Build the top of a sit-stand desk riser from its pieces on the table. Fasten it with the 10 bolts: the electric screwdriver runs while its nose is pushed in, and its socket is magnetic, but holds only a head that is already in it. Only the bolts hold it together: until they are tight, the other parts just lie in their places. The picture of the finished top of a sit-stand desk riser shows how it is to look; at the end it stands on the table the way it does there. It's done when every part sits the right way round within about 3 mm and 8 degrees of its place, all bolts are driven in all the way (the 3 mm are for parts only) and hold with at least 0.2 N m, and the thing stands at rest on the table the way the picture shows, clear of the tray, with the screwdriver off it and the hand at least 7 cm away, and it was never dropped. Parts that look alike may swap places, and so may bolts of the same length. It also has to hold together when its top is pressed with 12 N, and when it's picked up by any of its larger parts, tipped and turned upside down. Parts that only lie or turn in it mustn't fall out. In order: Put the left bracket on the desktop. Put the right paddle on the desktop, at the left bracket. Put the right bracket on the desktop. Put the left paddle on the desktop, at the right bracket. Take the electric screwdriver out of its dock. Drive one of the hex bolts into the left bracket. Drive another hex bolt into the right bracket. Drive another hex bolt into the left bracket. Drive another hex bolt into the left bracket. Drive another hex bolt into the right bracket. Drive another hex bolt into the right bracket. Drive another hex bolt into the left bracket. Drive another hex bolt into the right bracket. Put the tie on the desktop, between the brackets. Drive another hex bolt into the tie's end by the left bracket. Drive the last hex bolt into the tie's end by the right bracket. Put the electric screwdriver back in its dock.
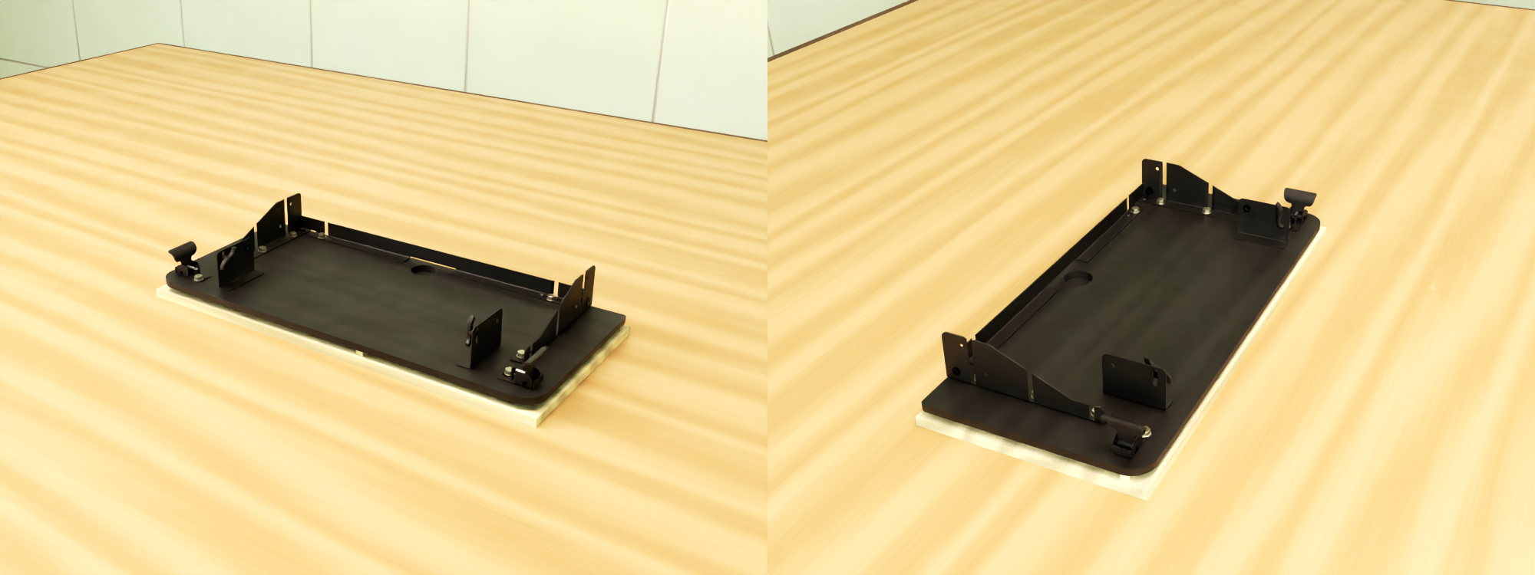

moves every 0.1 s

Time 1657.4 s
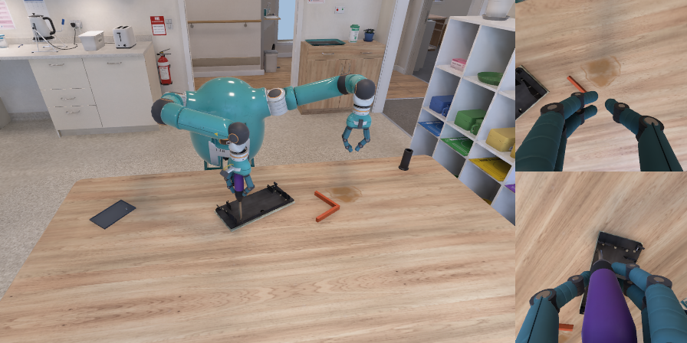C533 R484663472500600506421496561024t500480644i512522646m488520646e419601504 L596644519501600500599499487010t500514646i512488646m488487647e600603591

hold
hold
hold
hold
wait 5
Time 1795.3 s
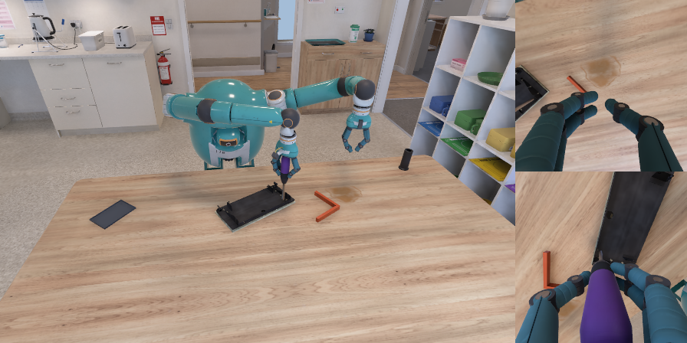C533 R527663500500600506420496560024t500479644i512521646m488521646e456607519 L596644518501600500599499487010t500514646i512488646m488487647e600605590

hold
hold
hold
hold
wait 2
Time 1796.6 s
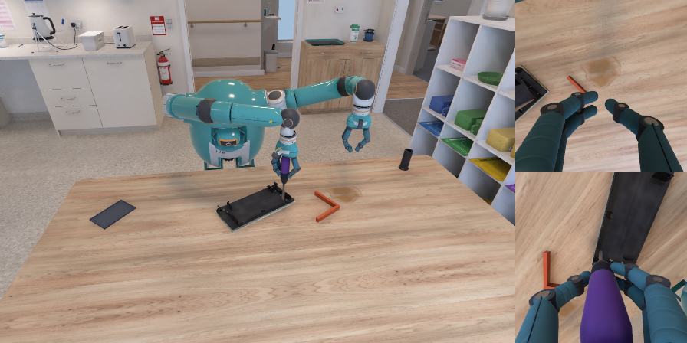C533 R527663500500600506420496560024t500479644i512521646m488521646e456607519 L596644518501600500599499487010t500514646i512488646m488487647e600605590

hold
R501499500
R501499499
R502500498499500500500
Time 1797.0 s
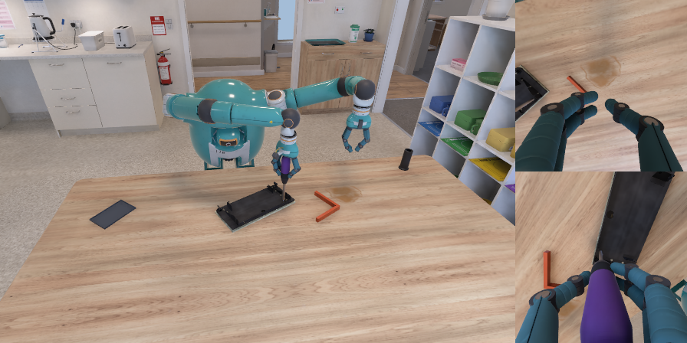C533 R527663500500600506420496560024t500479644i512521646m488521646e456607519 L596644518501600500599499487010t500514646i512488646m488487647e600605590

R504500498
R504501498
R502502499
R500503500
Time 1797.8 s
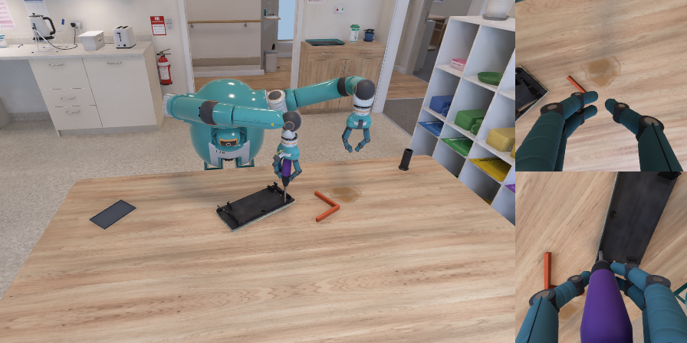C533 R528665499500600505420497561024t500479644i512521646m488521646e458609520 L596645518501600500599499487010t500514646i512488646m488487647e600605590

R500501501
hold
R500500500
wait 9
R500500500
R500501500
hold
hold
hold
Rm500477491
hold
hold
hold
hold
R500500500
R501499500t500526488i500478491m500478491
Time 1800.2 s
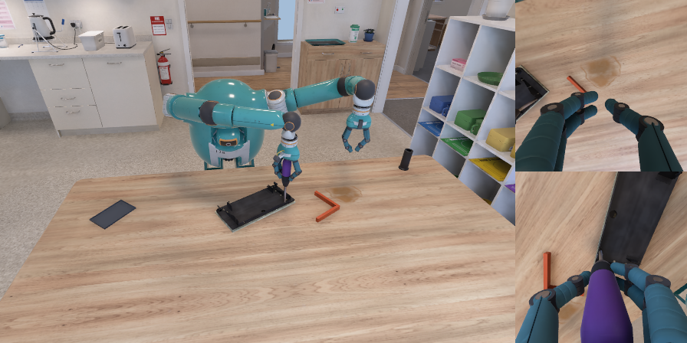C533 R528666499500600505420497561024t500479644i512521646m488521646e458609519 L596644518501600500599499487010t500514646i512488646m488487647e600605590

R501498500t500521491i500482493m500482493
R500499501t500515494i500486495m500487495
R500500501498500500500t500507498i500494498m500494498
R500501500497500501500t500499500i500501500m500500501
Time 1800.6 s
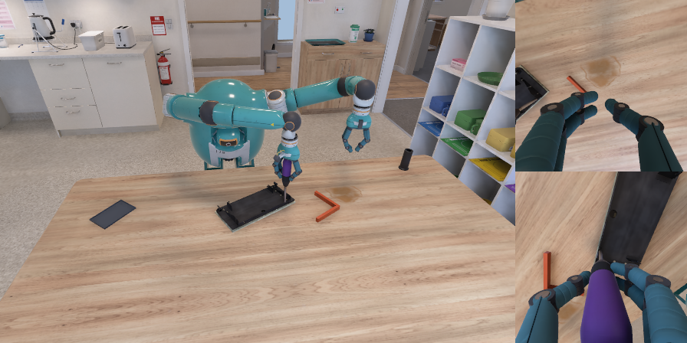C533 R529666499500600504420497561026t500479644i512521646m488522646e458609519 L596644518501600500599499487010t500514646i512488646m488487647e600605590

R500502500497500501500t500501500i500500501m500499500
R500503501497500501500i500499500m500499500
R500504501497500501500i500499500
R500504500
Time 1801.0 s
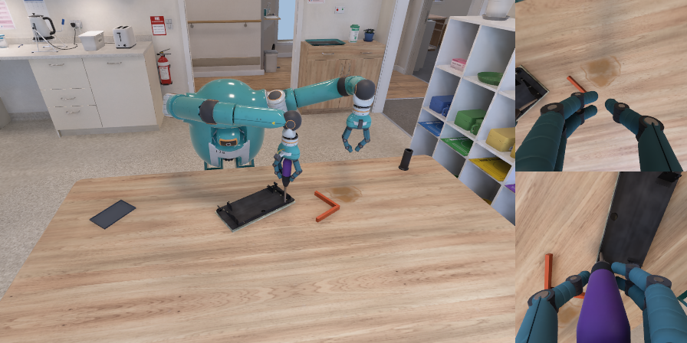C533 R529666500498600500421499561028t500477645i512522646m488523646e458608520 L596644518501600500599499487010t500514646i512488646m488487647e600605590

R500504500i500498499
Rt500503499
R500503500m500498499
Ri500497499
Rt500504499m500497499
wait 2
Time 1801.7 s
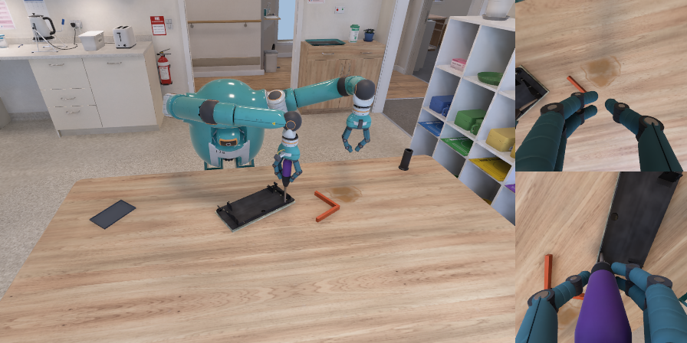C533 R529667499498600499421499561027t500478644i512522646m488523646e458608520 L596644518501600500599499487010t500514646i512488646m488487647e600605590

Rt500505499
Ri500496500
Rm500496499
Rt500505498
hold
Rt500506498m500495499
Ri500495499
hold
hold
Rt500507498m500495499
hold
Ri500494498m500494499
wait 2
Rt500508498
hold
Rm500494499
hold
Rt500509498i500494498
hold
Rt500504498i500498499m500498499
Rt500493500i500509500m500509500
Rt500488500i500513500m500513500
Rt500485501i500515500m500515500
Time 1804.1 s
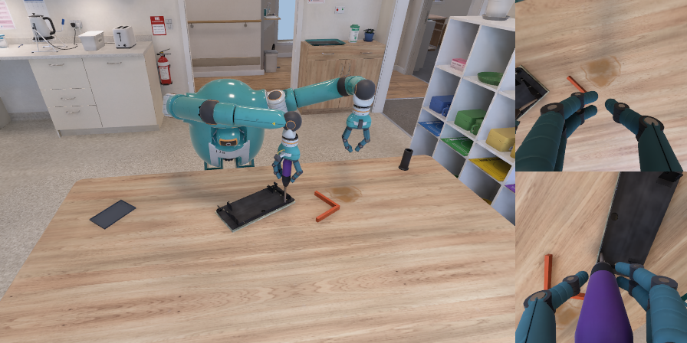C533 R529667500498600499421499561042t500471644i512530646m488531646e458608520 L596644518501600500599499487010t500514646i512488646m488487647e600605590

Ri500509500m500509500
Ri500504501
hold
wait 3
R500502500501500500500t500504501i500496500m500496501
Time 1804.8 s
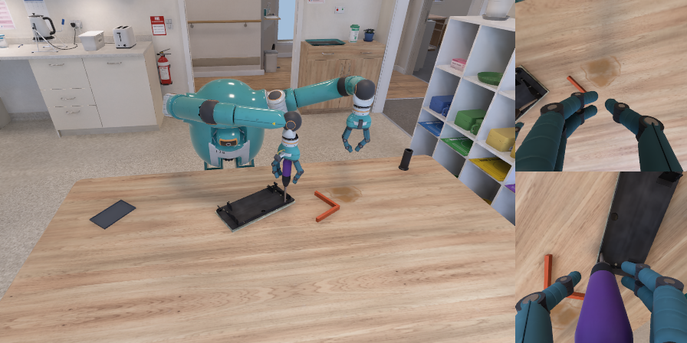C533 R529667500498600499421499561057t500463645i512537647m488537646e458608520 L596644518501600500599499487010t500514646i512488646m488487647e600605590

Rt500512501i500488500m500488501
Rm500488500
Rt500508499i500493499m500493499
Rt500520493i500484495m500484495
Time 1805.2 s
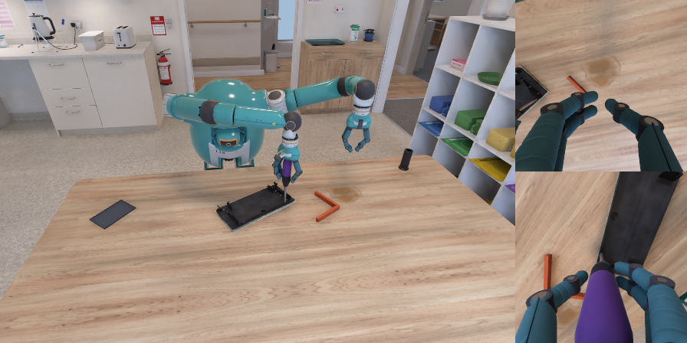C533 R529667500498600500421499561036t500473646i512526647m488526647e458608520 L596644518501600500599499487010t500514646i512488646m488487647e600605590

Rt500528489i500478493m500478493
Rt500519493i500484496m500485496
Rt500526488i500479493m500480493
Rt500527486i500478492m500479492
Rt500529486i500477491m500477492
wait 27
Rm500477491
R500503500
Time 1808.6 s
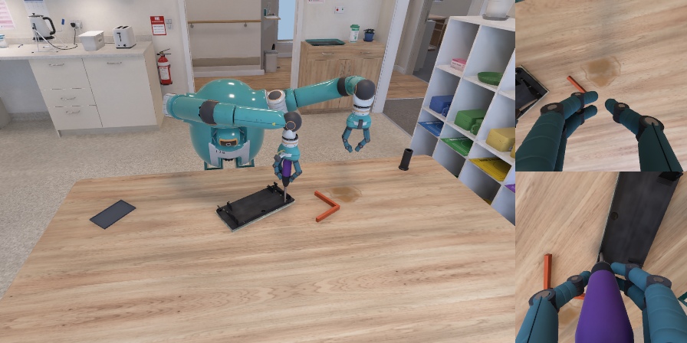C533 R529667500498600500421499561025t500479644i512521645m488521646e458608520 L596644518501600500599499487010t500514646i512488646m488487647e600605590

R500506500
R500508500
R500509500
R500509500
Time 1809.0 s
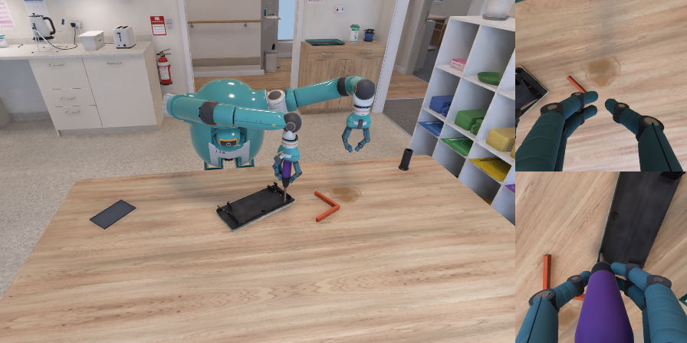C533 R529668500499600500421499561025t500479644i512521645m488521645e458609520 L595644519501600500599499487010t500514646i512488646m488487647e600605590

R500510500
R500511500
R500512500
hold
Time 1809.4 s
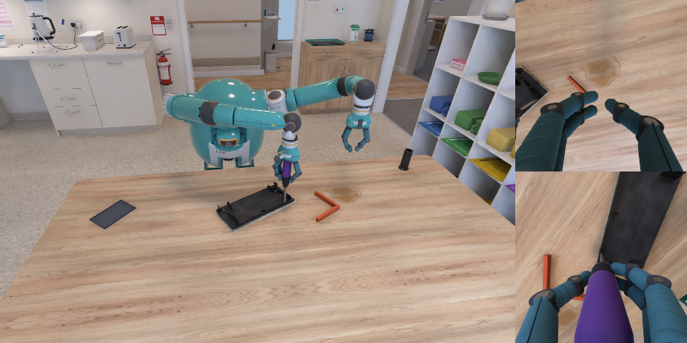C533 R529668500499600500421499561025t500479644i512521645m488521645e458609519 L595644519501600500599499487010t500514646i512488646m488487647e600605590

hold
hold
hold
R500513500
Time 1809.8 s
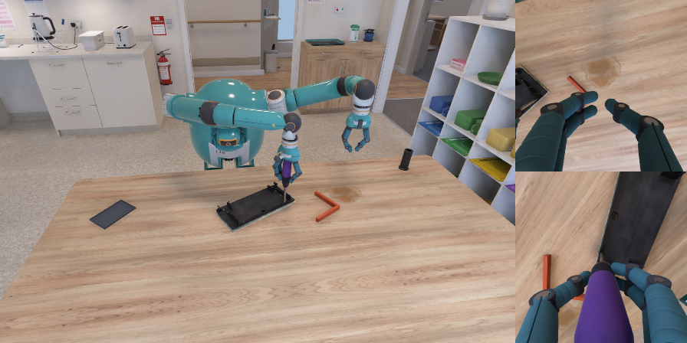C533 R529668500499600500421499561025t500479644i512521645m488521645e458609519 L595644519501600500599499487010t500514646i512488646m488487647e600605590

hold
R500512500
hold
hold
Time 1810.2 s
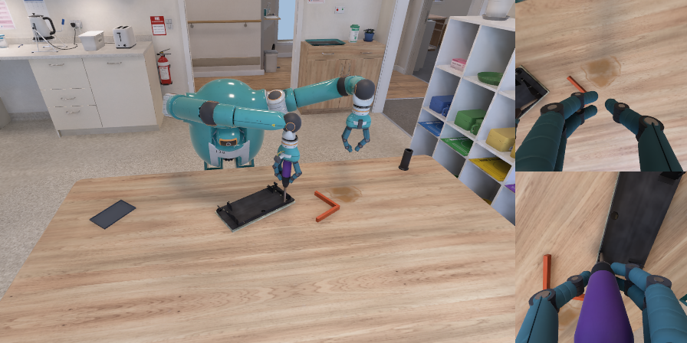C533 R529668500499600500421499561025t500479644i512521645m488521645e458609519 L595644519501600500599499487010t500514646i512488646m488487647e600605590

hold
hold
R500513500
hold
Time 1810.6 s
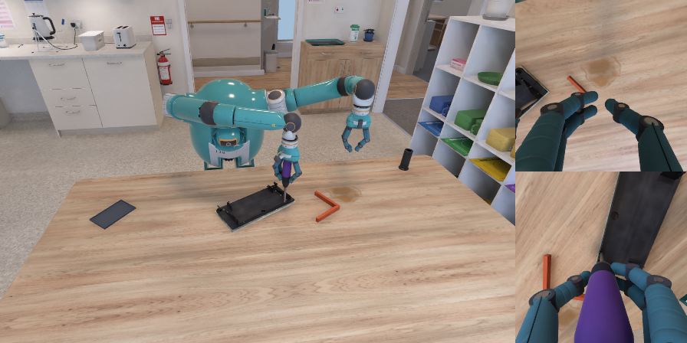C533 R529668500499600500421499561025t500479644i512521645m488521645e458609519 L595644519501600500599499487010t500514646i512488646m488487647e600605590

hold
R500512500
hold
hold
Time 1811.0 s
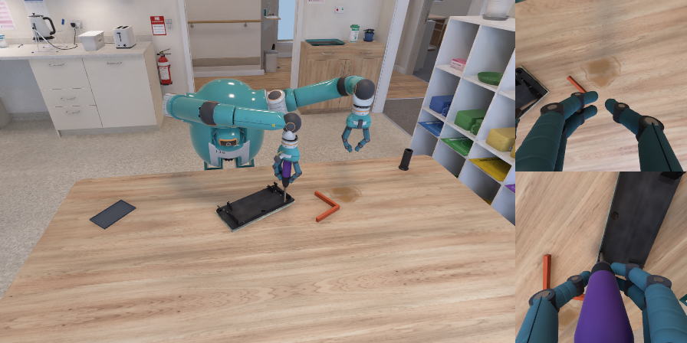C533 R529668500499600500421499561025t500479644i512521645m488521645e458609519 L595644519501600500599499487010t500514646i512488646m488487647e600605590

R500513500
hold
hold
R500512500
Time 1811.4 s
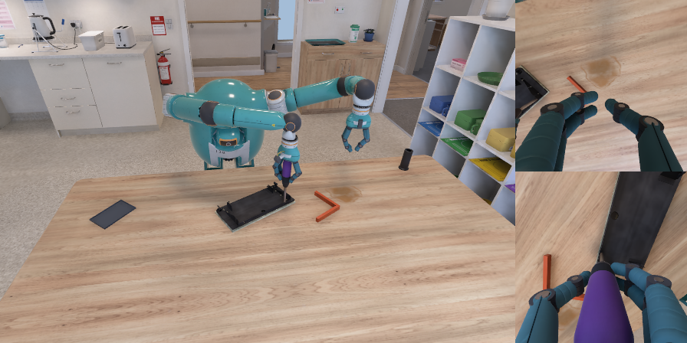C533 R529668500499600500421499561025t500479644i512521645m488521645e458609519 L595644519501600500599499487010t500514646i512488646m488487647e600605590

hold
hold
hold
hold
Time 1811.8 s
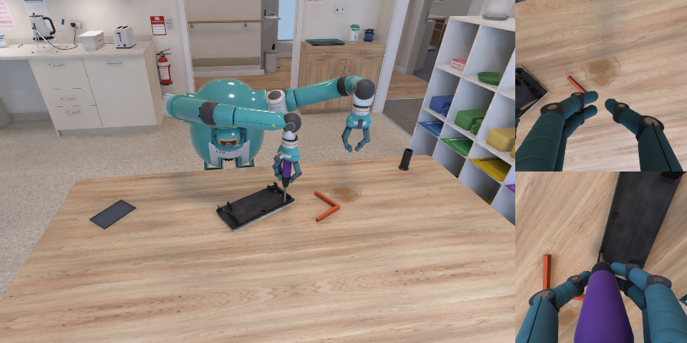C533 R529668500499600500421499561025t500479644i512521645m488521645e458609519 L595644519501600500599499487010t500514646i512488646m488487647e600605590

Re502568493
Le500500500
R501501498500500500500m500478492e500500500 L501501498e500500500
R502503498e499487501
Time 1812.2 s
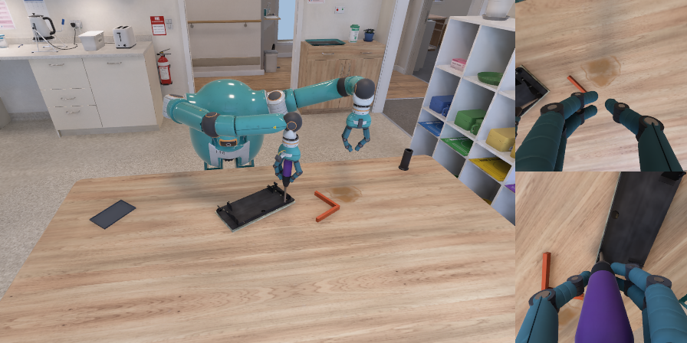C533 R529668500498600499419499559024t500479644i512521645m488521645e459618518 L596644518501600500599499487010t500514646i512488646m488487647e600606590

Le500506498
Re499503498
Ri500476491 L500502500e500506499
Ri500477491
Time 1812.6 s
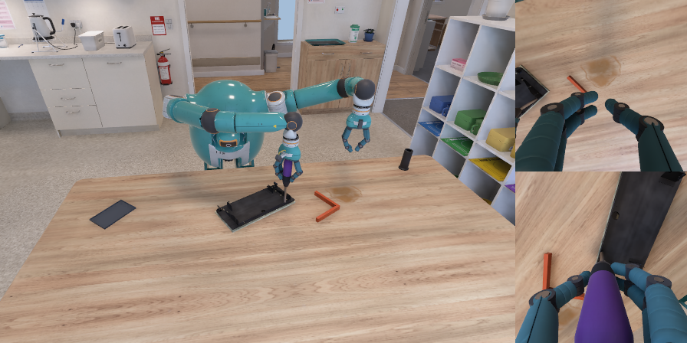C533 R529668500498600499419499559025t500479644i512521645m488521646e458616518 L595644518501600500599499487010t500514646i512488646m488487647e600607590

R500505500
R500506500
R500509500
R501509500
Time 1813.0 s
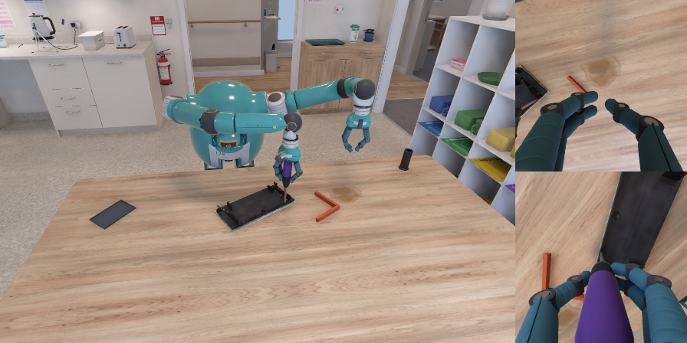C533 R529668500498600499419499559024t500479644i512521645m488521646e458617518 L595644519501600500599499487010t500514646i512488646m488487647e600607590

R501510500
R501511500
hold
R501511500
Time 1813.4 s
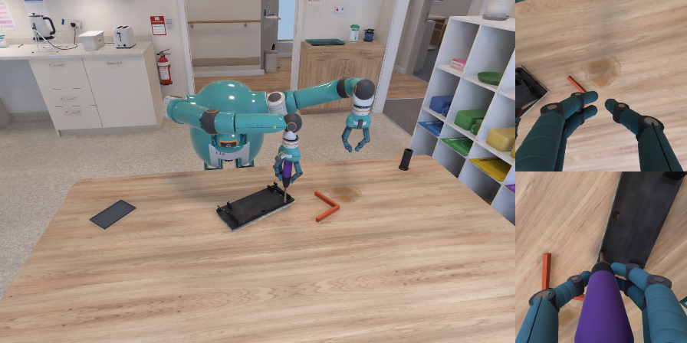C533 R529669500498600499419499559024t500479644i512521645m488521646e458617518 L595644519501600500599499487010t500514646i512488646m488487647e600607590

hold
hold
hold
Re501517498
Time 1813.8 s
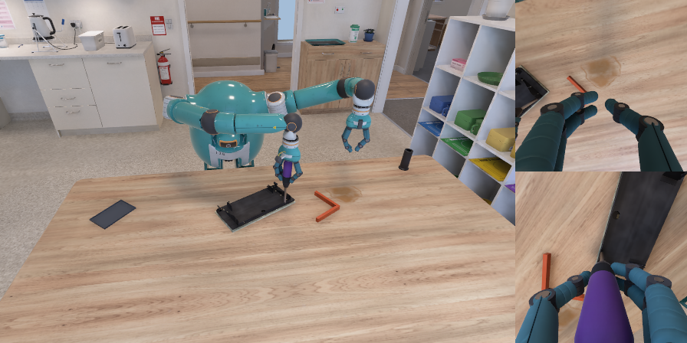C533 R529669500498600499419499559024t500479644i512521645m488521646e458618518 L595644519501600500599499487010t500514646i512488646m488487647e600607590

hold
R500510500501500500500
R500511500
hold
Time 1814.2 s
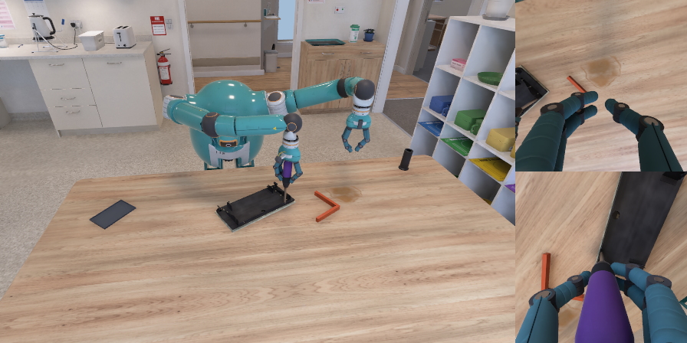C533 R529669500498600499419499559024t500479644i512521645m488521646e459620518 L595644519501600500599499487010t500514646i512488646m488487647e600607590

R501512500
hold
hold
hold
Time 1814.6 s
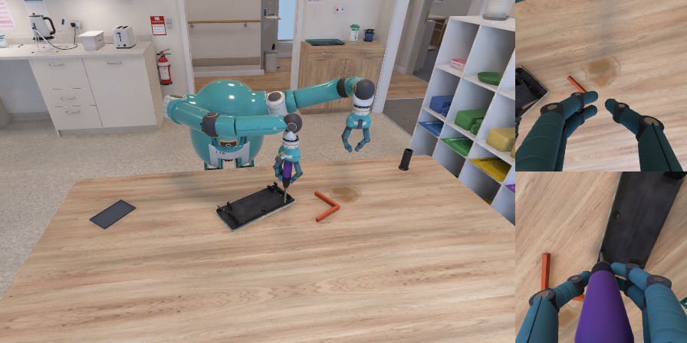C533 R529669500498600499419499559024t500479644i512521645m488521646e459621518 L595644519501600500599499487010t500514646i512488646m488487647e600607590

hold
hold
hold
hold
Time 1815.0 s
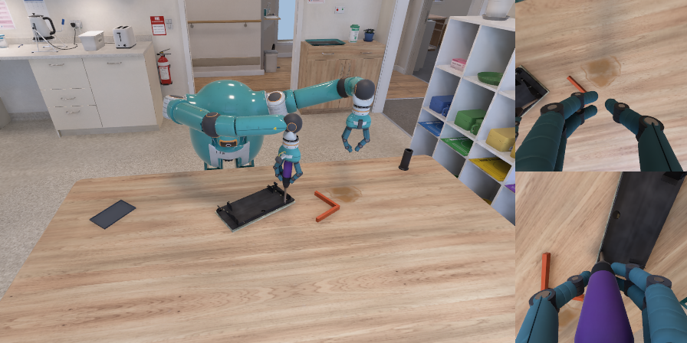C533 R529669500498600499419499559024t500479644i512521645m488521646e459621518 L595644519501600500599499487010t500514646i512488646m488487647e600607590

hold
Re500517498
hold
hold
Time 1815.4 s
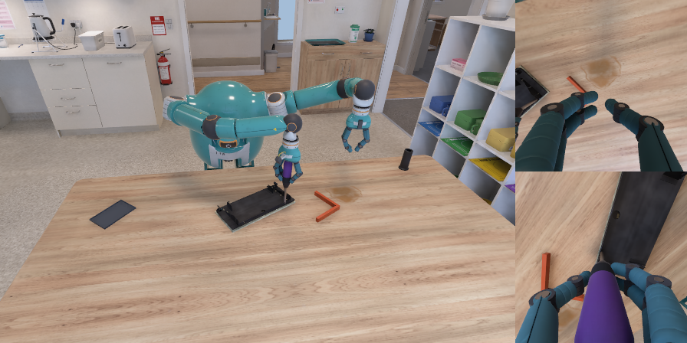C533 R529669500498600499419499559024t500479644i512521645m488520646e459623518 L595645519501600500599499487010t500514646i512488646m488487647e600608590

hold
hold
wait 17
R500509500
R500506500
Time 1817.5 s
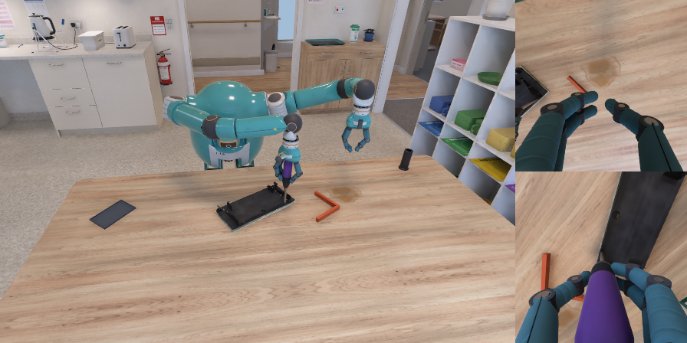C533 R529669500498600499419499559024t500479644i512521645m488520646e459623518 L595644519501600500599499487010t500514646i512488646m488487647e600608590

R500503499
R499501501499500499500
R497500505496500497500
R494501509493500494500
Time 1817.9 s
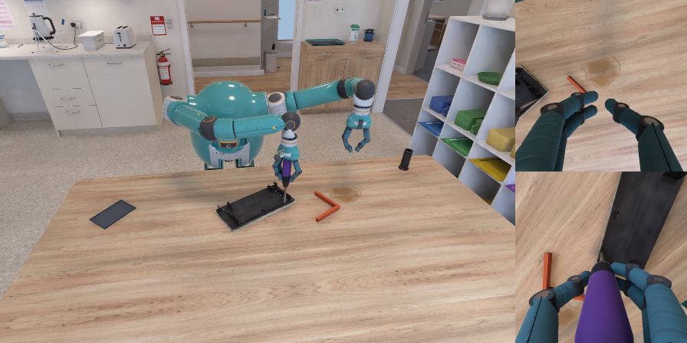C533 R529668501501600495419504559024t500479644i512521645m488521646e457623516 L596644518501600500599499487010t500514646i512488646m488487647e600608590

R491503512491500492500
R489505514489499491500
R489506515488499490500
R488506515488500490500
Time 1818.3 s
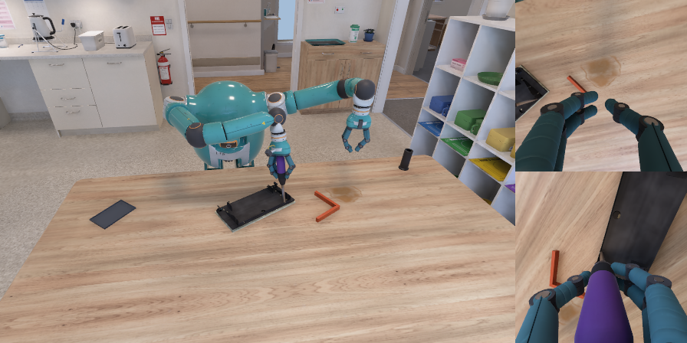C533 R524669507514596478421525556024t500479644i512521645m488520646e445626508 L596644518501600500599499487010t500514646i512488646m488487647e600608590

R488506515488500490500
R490505513491500492500
R495502507496500496500
R498498503
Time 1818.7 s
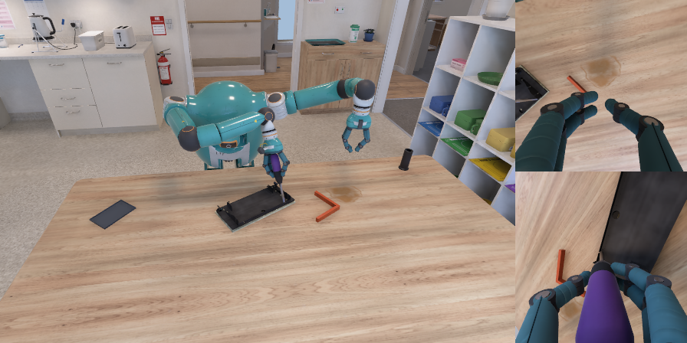C533 R521670511523592467424538552024t500479644i512521645m488520646e439628505 L596645518501600500599499487010t500514646i512488646m488487647e600608590

R499495502
R499493501m500478491
R499494501
R499496500
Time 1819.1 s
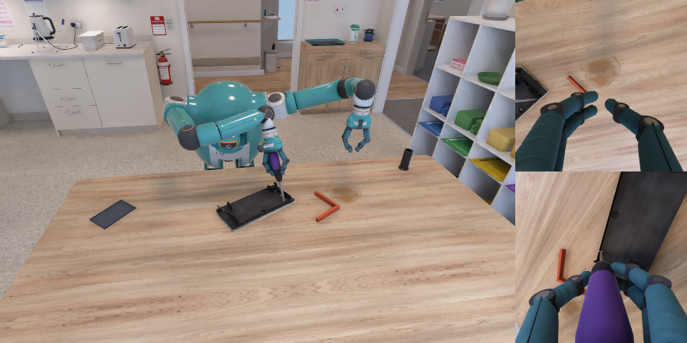C533 R521668511523592468424538553024t500479644i512521645m488520646e438627505 L596645518501600500599499487010t500514646i512488646m488487647e600608590

R500498500
hold
hold
hold
hold
hold
hold
hold
hold
hold
hold
hold
hold
hold
hold
hold
hold
hold
hold
hold
hold
hold
hold
hold
hold
hold
hold
hold
hold
hold
hold
hold
hold
hold
hold
hold
hold
hold
hold
hold
hold
hold
hold
hold
hold
hold
hold
hold
hold
hold
hold
hold
hold
hold
hold
hold
hold
hold
hold
hold
hold
hold
hold
hold
hold
hold
hold
hold
hold
hold
hold
hold
hold
hold
hold
hold
hold
hold
hold
hold
hold
hold
hold
hold
hold
hold
hold
hold
hold
hold
hold
hold
hold
hold
hold
hold
hold
hold
hold
hold
hold
Ri500476491
hold
hold
hold
hold
hold
hold
hold
hold
hold
hold
hold
hold
hold
hold
hold
hold
hold
hold
hold
Rt500528487
hold
hold
hold
Rt500528486
hold
hold
hold
hold
hold
hold
hold
hold
hold
hold
hold
hold
hold
hold
hold
hold
hold
hold
hold
hold
hold
hold
hold
hold
hold
hold
hold
hold
hold
hold
hold
hold
hold
hold
hold
hold
hold
hold
hold
hold
hold
hold
hold
hold
hold
Ri500476490
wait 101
Ri500475490
hold
hold
hold
hold
hold
hold
hold
hold
hold
hold
hold
hold
hold
hold
hold
hold
hold
hold
hold
hold
hold
hold
hold
hold
hold
hold
hold
hold
hold
hold
hold
hold
hold
hold
hold
hold
hold
hold
hold
hold
hold
hold
hold
hold
hold
hold
hold
hold
hold
hold
hold
hold
hold
hold
hold
R500498500
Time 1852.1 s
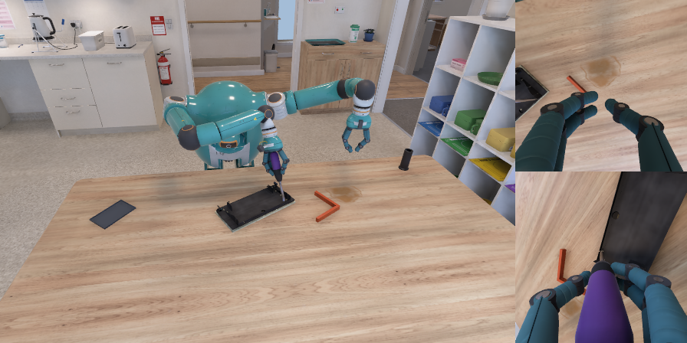C533 R521668511523592468424538553024t500479644i512521646m488520646e438627505 L596645518501600500599499487010t500514646i512488646m488487647e600608590

R501492495
R501486489
R502479482
R503474478
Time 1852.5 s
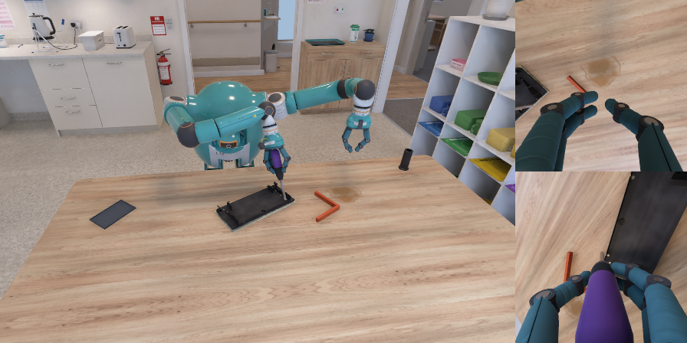C533 R522661506523592468424538553024t500479644i512521646m488520646e438624505 L596645518501600500599499487010t500514646i512488646m488487647e600608590

R503475480
R502480484
R501487489
R501491492
